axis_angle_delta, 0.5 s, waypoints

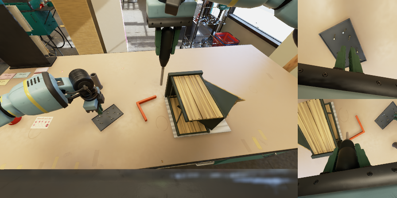R 521 -52 380, 0 0 -100, -13 99 0, 36. L 494 250 65, 0 0 -100, 99 12 0, 10. Base. Head 0 52. Camera 178 0 569, 62 0 -79, 0 -100 0

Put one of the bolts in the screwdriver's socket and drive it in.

right position: 0.0 0.0 0.1; gripper: 2.6
left position: 0.1 0.2 -2.4; rotation: 0.02 0.05 1.00 1.5; gripper: 1.0
base: 0.0 0.0 0.0
